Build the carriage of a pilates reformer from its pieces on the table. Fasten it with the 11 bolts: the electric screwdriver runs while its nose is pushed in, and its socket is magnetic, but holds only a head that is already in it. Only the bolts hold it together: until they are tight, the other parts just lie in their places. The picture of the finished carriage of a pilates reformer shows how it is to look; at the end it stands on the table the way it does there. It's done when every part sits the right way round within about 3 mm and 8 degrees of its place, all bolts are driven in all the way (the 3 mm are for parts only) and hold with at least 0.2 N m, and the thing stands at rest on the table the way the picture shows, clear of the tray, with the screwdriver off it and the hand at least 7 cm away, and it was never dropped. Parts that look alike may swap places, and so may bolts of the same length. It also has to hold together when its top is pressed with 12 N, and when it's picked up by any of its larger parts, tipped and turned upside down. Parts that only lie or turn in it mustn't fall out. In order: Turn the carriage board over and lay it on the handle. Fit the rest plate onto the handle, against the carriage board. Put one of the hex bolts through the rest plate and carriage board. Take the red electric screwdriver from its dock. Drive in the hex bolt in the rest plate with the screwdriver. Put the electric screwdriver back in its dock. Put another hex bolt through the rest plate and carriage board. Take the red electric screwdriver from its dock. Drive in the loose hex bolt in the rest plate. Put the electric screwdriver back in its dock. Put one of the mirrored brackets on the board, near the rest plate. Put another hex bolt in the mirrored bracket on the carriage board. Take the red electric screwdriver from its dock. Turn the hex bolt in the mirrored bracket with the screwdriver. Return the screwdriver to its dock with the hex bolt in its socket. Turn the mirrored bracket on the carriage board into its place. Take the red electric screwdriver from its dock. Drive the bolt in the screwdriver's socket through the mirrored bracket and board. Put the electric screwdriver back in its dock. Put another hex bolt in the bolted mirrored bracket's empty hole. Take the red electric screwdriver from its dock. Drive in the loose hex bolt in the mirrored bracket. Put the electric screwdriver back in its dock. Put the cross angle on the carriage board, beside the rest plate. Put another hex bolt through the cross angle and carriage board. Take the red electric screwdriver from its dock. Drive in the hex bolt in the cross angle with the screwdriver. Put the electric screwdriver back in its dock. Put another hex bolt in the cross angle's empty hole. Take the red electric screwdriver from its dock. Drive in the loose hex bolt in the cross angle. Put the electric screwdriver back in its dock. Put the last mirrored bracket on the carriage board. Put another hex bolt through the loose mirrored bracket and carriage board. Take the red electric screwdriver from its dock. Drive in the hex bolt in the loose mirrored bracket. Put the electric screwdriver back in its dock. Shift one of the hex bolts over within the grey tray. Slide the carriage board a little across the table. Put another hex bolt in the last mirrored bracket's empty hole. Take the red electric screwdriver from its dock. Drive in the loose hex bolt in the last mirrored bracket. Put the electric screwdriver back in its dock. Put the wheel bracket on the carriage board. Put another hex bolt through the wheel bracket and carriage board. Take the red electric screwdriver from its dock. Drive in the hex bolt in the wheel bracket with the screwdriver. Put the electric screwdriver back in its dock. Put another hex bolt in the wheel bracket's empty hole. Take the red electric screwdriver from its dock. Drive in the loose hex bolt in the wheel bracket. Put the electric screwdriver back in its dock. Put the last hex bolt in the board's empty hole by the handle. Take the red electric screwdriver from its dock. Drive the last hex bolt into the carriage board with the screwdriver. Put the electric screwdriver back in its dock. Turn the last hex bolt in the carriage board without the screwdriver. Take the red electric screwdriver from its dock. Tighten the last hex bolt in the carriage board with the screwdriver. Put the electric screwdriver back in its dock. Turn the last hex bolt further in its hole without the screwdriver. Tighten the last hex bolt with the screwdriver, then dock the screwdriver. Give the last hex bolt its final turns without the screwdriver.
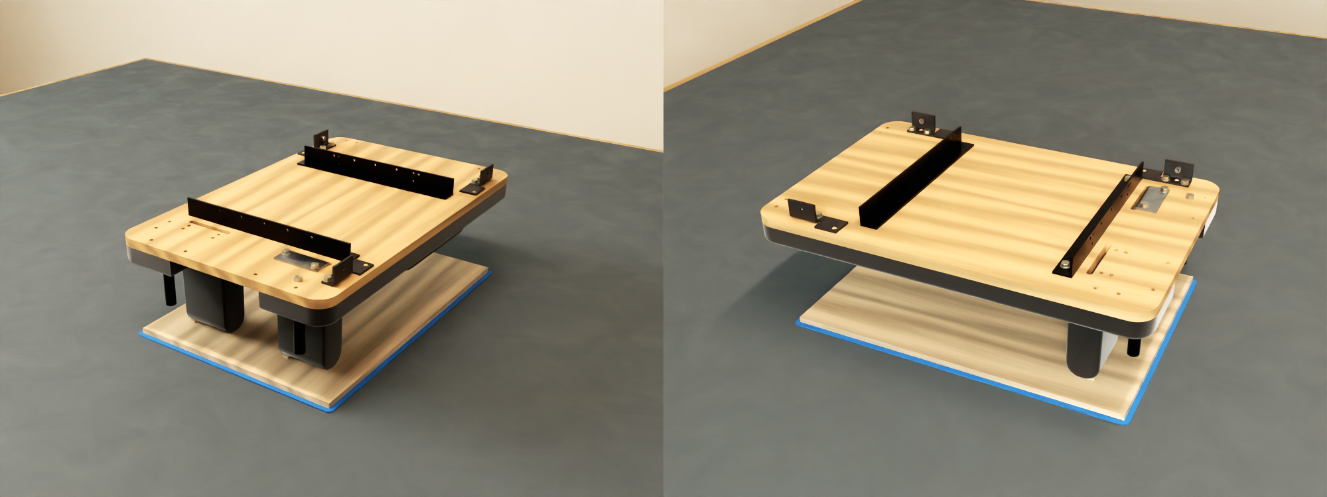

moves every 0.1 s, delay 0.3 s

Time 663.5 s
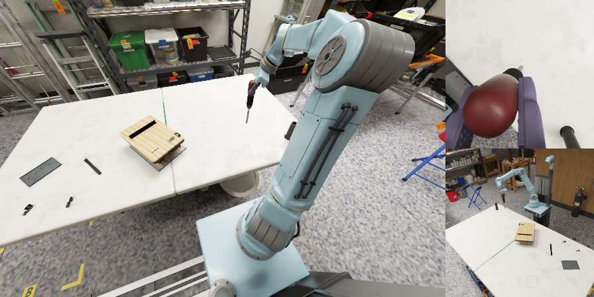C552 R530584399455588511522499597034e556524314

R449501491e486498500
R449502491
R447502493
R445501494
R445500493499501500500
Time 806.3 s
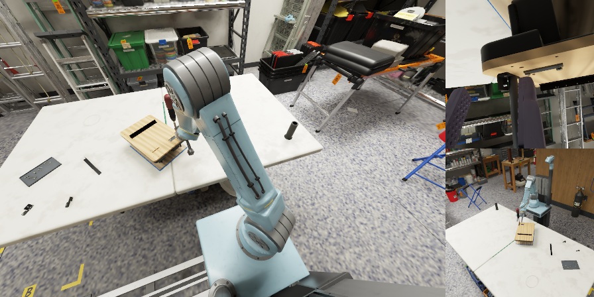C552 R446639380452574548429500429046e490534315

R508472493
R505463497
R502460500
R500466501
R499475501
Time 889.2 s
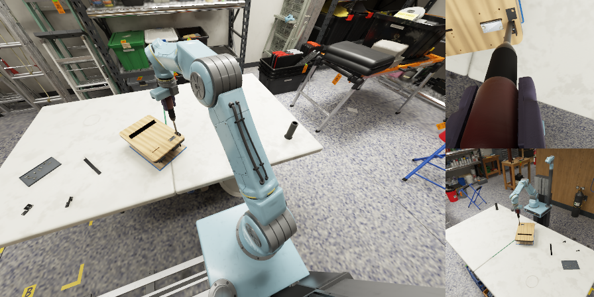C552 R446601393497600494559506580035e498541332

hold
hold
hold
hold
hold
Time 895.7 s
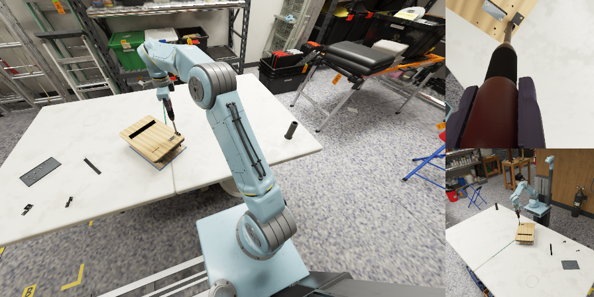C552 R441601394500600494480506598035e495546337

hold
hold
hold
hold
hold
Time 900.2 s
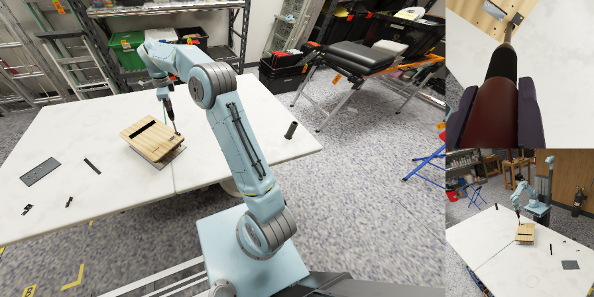C552 R441601394500600494480506598035e495546337

R504500500500518498500
R504501500500519498500e502498499
R504501499501519498500
R504501498500519498500
R503501499500518498500
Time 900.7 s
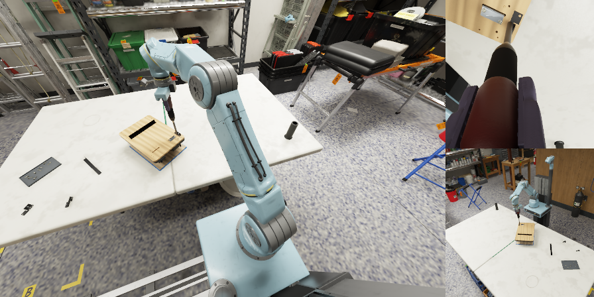C552 R442601394499600494504507600035e496545336

R503501499500518498500
R504501498500518498500
R504501498500518499500
R504500498500518499500
R503500499500512499500
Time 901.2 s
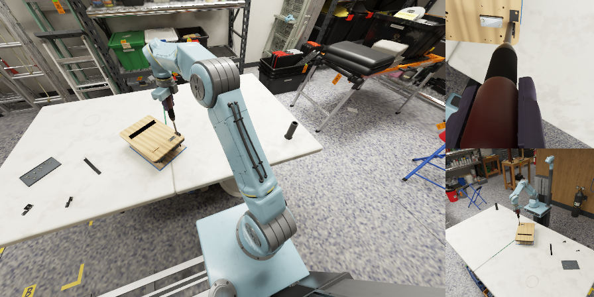C552 R444601394498600494538506592035e497543334

hold
R500500500
hold
hold
hold
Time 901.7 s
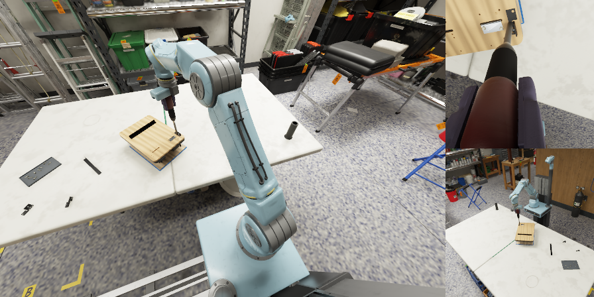C552 R446601393496600494559507580035e498541332

hold
hold
hold
hold
hold
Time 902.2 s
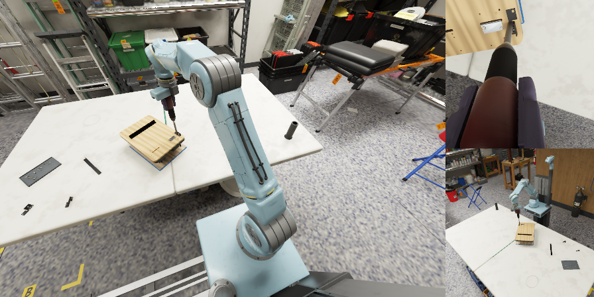C552 R446601393496600494559507580035e497541332

hold
hold
hold
hold
hold
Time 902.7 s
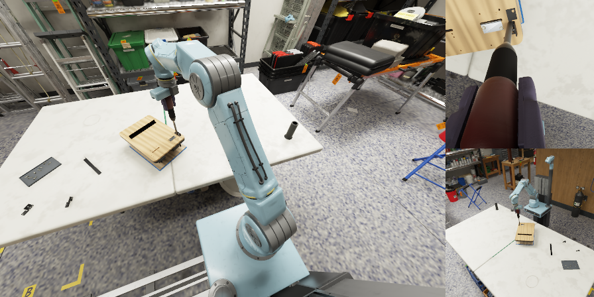C552 R446601393497600494559507580035e497541332

hold
hold
hold
R500501499501501499500
R499503499
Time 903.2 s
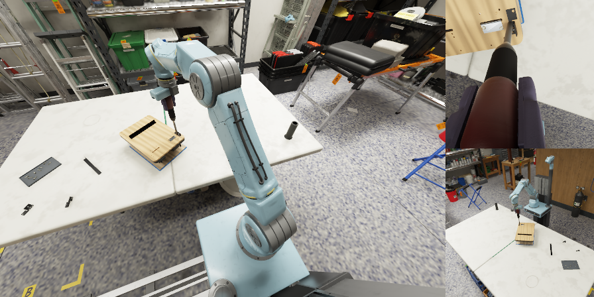C552 R446601393497600494559507580035e497541332

R499505499501500499500
R499506499
R499505499502500499500
R499506498
R499507499
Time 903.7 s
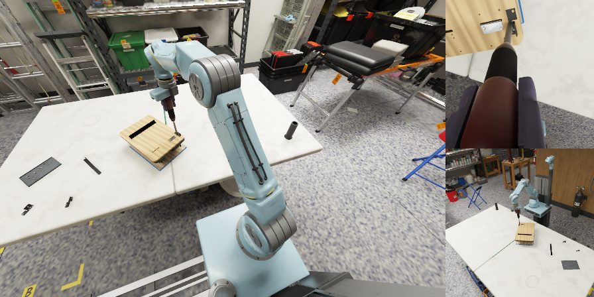C552 R446602393497600494560506580035e497541332

R499507499501500498500
hold
hold
hold
hold
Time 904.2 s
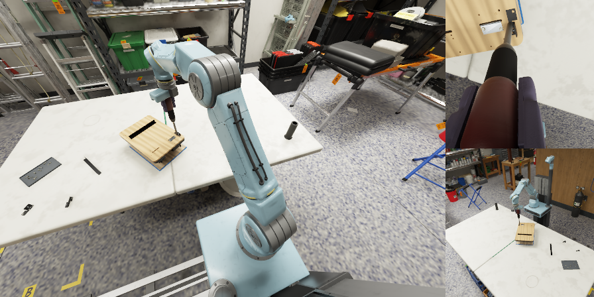C552 R445602392497600496560505580035e497541331

hold
hold
hold
R499508500
R499509499502500498500
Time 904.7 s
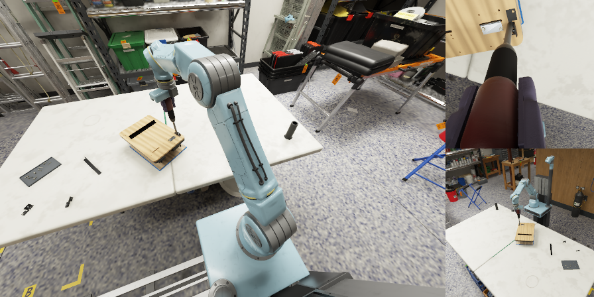C552 R445602392497600496560505580035e497541331

R498509498
R498510498
R497511498502500498500
R498512498
R498513499502499497500
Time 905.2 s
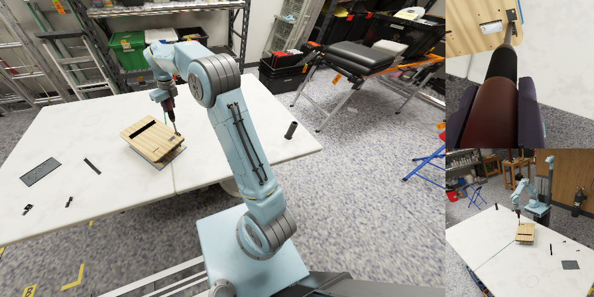C552 R445602392498600496560504580035e497540331

hold
R498514499
R498514500501500498500
hold
hold
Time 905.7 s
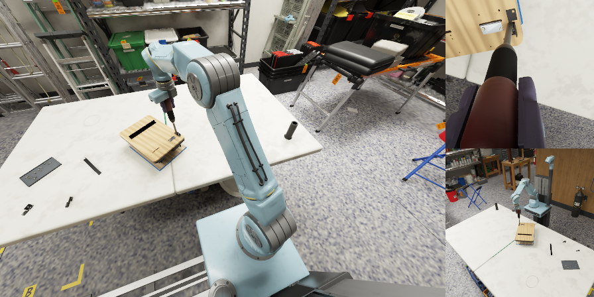C552 R445602392498600498560503580035e496540331

hold
hold
R498514499
R498514499
R497515498502500497500
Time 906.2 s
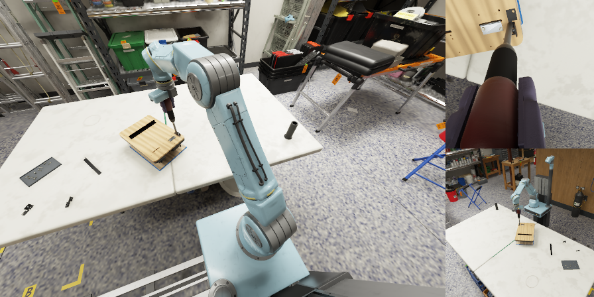C552 R445602392498600497560503580035e496540331

R496516497503500496500
R496516497503500496500
R496517497503500496500
hold
hold
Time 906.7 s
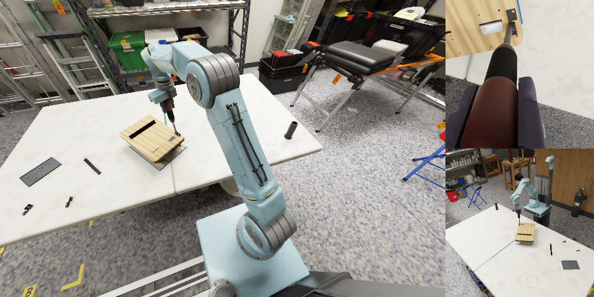C552 R444602391499600499560502580035e496540330

hold
hold
hold
hold
hold
